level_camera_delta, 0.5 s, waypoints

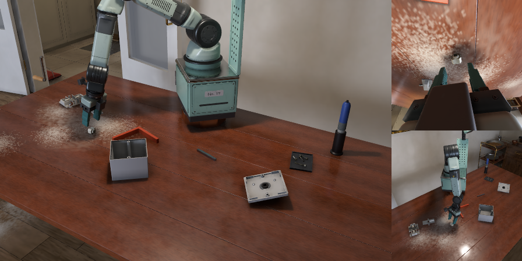R -417 757 1431, -26 95 15, -51 0 -86, 52. Camera 820, 0 49 87, 100 -1 0

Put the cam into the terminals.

R478505512463501439500
